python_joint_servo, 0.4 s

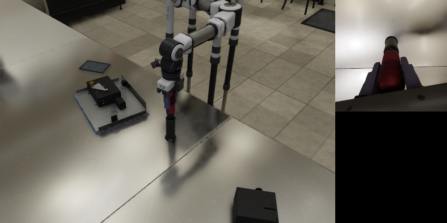R joints -68 93 92 81 86 89 77, 765 275 185, 0 -1 -100, -100 -1 0, 35. Torso joints 675. Base. Camera 1478 740 856, -64 -43 -64, -56 83 0
arm.servo_j([-1.192, 1.626, 1.601, 1.410, 1.500, 1.549, 1.345])
arm.gripper.move(0.035)
torso.move(0.675)
base.move(0.000, 0.000, 0.000)

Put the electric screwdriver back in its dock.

arm.servo_j([-1.192, 1.619, 1.592, 1.409, 1.508, 1.557, 1.346])
arm.gripper.move(0.000)
torso.move(0.661)
